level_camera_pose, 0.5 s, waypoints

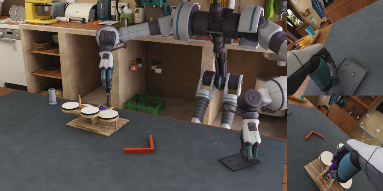R -182 588 1652, 0 100 -4, -10 -4 -99, 25, tips 23 35 153, 34 79 154, 9 81 154. L 428 758 1200, -4 100 -3, -4 3 100, 0, tips 24 -45 133, 27 -72 135, 9 -54 93. Base. Camera 1547, 0 37 93, 100 0 0
R455647663500600496490496401025t500500500i500500500m500500500 L607689550496600497496503600000t500500500i500500500m500500500 B500500500

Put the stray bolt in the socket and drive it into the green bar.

R455647664500600496490496401010t500525492i498491497m500486494 L607689550496600497496503600001
